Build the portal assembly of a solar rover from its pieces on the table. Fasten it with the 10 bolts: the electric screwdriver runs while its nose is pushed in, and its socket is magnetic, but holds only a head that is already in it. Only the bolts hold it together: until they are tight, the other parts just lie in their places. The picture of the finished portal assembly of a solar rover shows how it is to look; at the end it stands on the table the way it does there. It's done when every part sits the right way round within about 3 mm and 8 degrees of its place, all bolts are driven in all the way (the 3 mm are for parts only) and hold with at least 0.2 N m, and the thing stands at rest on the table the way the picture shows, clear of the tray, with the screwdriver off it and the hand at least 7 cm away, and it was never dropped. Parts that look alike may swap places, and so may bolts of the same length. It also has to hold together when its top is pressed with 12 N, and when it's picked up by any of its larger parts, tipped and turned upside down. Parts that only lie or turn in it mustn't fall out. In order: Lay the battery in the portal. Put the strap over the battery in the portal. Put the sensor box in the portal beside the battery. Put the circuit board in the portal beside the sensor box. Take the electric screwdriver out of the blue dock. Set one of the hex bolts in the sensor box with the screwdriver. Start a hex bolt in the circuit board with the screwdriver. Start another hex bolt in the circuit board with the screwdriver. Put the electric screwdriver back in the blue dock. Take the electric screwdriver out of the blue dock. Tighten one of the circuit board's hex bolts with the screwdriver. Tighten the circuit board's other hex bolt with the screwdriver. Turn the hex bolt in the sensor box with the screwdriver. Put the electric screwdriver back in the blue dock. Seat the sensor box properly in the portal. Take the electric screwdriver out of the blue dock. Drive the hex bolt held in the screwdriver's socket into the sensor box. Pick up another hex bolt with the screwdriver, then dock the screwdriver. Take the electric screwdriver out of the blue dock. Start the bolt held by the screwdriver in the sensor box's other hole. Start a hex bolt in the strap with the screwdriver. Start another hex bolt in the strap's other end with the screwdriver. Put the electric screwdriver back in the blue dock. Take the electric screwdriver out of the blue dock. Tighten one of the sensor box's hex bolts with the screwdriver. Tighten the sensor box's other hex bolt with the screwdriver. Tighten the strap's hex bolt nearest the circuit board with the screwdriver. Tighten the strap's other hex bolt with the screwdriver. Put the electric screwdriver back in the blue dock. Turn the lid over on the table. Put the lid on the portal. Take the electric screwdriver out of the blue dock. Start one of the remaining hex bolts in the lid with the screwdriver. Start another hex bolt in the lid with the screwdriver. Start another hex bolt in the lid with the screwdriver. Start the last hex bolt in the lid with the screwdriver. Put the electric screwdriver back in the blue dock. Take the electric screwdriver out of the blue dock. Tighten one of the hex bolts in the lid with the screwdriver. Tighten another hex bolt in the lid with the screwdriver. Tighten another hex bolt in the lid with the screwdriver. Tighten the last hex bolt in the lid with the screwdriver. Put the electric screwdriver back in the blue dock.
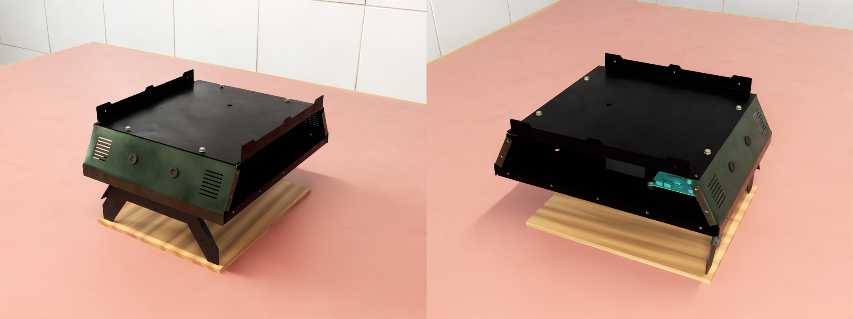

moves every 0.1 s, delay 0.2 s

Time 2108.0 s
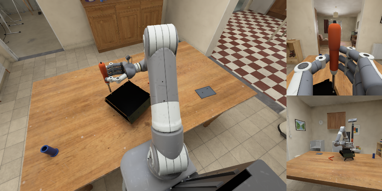C553 R449623379409498458458505590022t500476675i530521678m500521678r470522678e515551340

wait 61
Rt500523491
hold
hold
hold
hold
hold
hold
hold
Rm500487495
R500495500
R501487500
R506480499502499499500
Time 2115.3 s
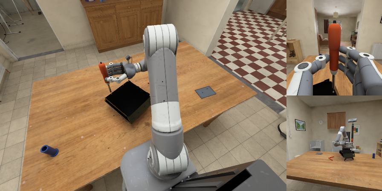C553 R449622379409498458458505591022t500476675i530521678m500521678r470522678e515552340

R516478500506497496500
R527477501510495493500
R534475501513495492500
R537478500514494491500
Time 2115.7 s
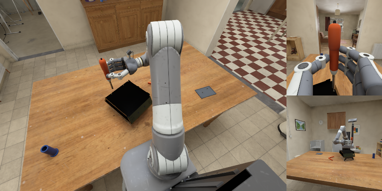C553 R454614379411505455455502589022t500476675i530521678m500521678r470522678e517547336

R539485501513493490500
R540494502512492491500
R542503502512492491500
R545510502512492491500e510499498
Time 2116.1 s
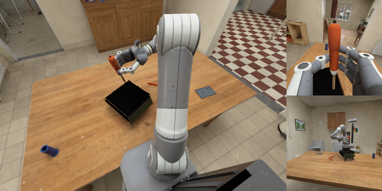C553 R473607379419530450445490583022t500476675i530521678m500521678r470522678e526540326

R546513501512491491500
R547515501511491491500
R548517501509491492500
R548518500508491492500
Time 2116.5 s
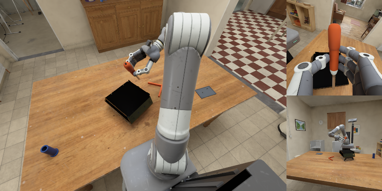C553 R491612380429547448435484575022t500476675i530521678m500521678r470522678e529539325

R547517499508491492500
R547516499508491492500
R548516501507491492500
R548516502507491492500
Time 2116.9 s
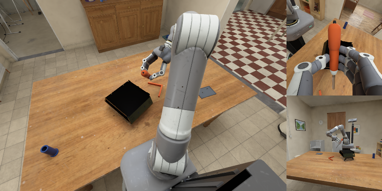C553 R513620380442562447425483563022t500476675i530521678m500521678r470522678e535540326

R547514500506490492500
R547511498506490492500e504502502
R548509497505490492500
R549509497505490492500
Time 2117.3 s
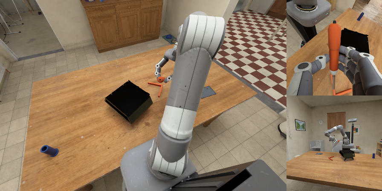C553 R534627380457573447415487551022t500476675i530521678m500521678r470522678e539541327

R549509499505490493500
R549509499504490493500
R548509499503490492500
R547510498503490492500
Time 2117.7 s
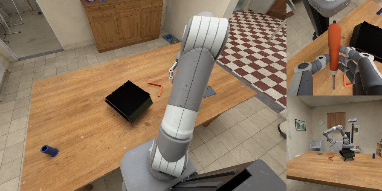C553 R556631379473581448407493537022t500476675i530521678m500521678r470522678e541542327

R546511499503490493500
R545513499503490493500
R544516499502490493500
R543519498501490493500
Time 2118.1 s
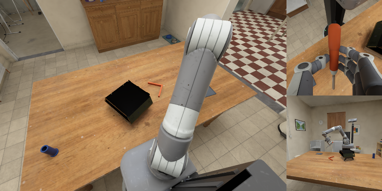C553 R577636378489585449403502523022t500476675i530521678m500521678r470522678e545544328

R543522498501491493500
R542524497501491494500
R539527496501491494500
R537530496500491494500
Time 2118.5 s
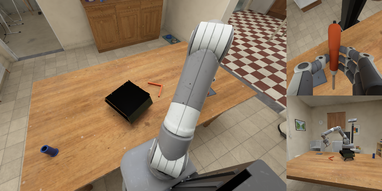C553 R597645377505586450401511510022t500476675i530521678m500521678r470522678e549547331

R535530496500491494500
R533530498500491494500
R531529499500491494500
R525528499500493496500
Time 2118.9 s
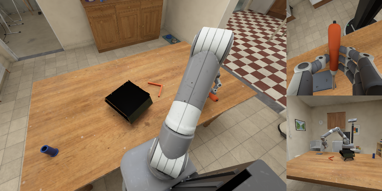C553 R614658375518585451402519497022t500476675i530521678m500521678r470522678e554552334

R516525497501496498500
R508521497501498498500
R503516498
R500511500
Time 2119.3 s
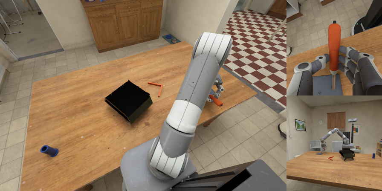C553 R624670374526584453403524489022t500476675i530521678m500521678r470522678e558557338

hold
hold
R500499500
hold
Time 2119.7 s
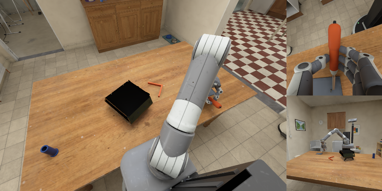C553 R624674374527584454404525488022t500476675i530521678m500521678r470522678e559559340

hold
hold
hold
hold
hold
hold
hold
hold
hold
hold
hold
hold
hold
hold
Rm500487496
hold
hold
Rr500487495
hold
hold
hold
hold
hold
hold
hold
hold
hold
Ri500487495
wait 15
Rr500488496
hold
hold
hold
hold
hold
R500499504499499500500
R500500509499497500500
R500502510
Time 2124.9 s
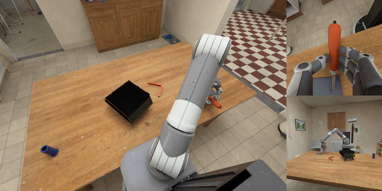C553 R624674374527584454404524488022t500476675i530521678m500521678r470522678e559559340

R500503507m500487495
R502502504
R504500502
R505499500
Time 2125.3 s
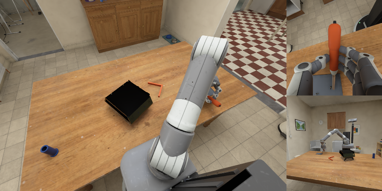C553 R624675378528584453404524486022t500476675i530521678m500521678r470522678e559562342

R504499500
R503496498
R503493495500499500500
R506493493500497500500
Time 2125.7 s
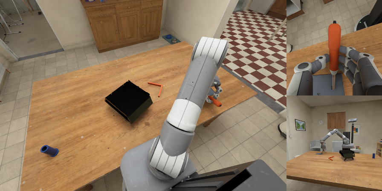C553 R626676378528584454404524486022t500476675i530521678m500521678r470522677e560563342

R509496493500494500500
R512498494500492500500
R514498494500491500500
R512498496500492500500
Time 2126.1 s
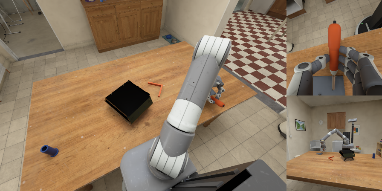C553 R629674376530584455405524481022t500476675i530521678m500521678r470522677e560560340

R508499497500494500500
R504499498
R502499500500499499500
hold
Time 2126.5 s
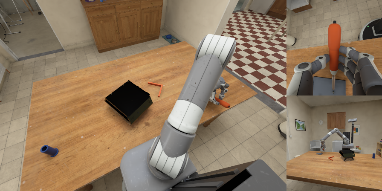C553 R634674374535584459408524470022t500476675i530521678m500521678r470522677e561558337

hold
hold
hold
hold
hold
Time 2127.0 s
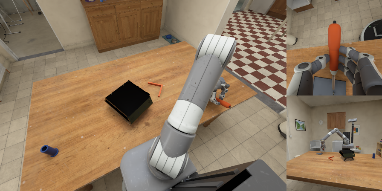C553 R635674374536584459408525469022t500476675i530521678m500521678r470522677e561558338

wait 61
R499499500500499498500
R499499500501497496500
R498499500502495492500
R497499500502494489500
R496500502502492487500
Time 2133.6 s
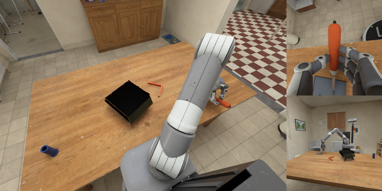C553 R635674374541583461410529467022t500476675i530521678m500521678r470522677e560557337

R497500502503491486500
R497500502503491485500
R497500501503491485500
R496501502503491486500
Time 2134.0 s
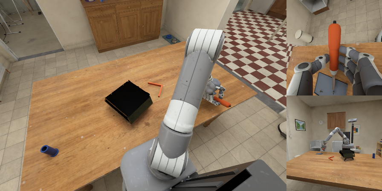C553 R635674375561574471423548458022t500476675i530521678m500521678r470522677e551554338

R497501501503492486500
R497501501502493488500
R497501501502495491500
R498502503501497495500
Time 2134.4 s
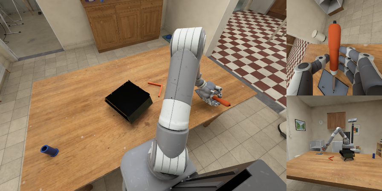C553 R634675375578560483440564452022t500476675i530521678m500521678r470522677e539555343

R498505505
R498504507
R498501508
R497499508
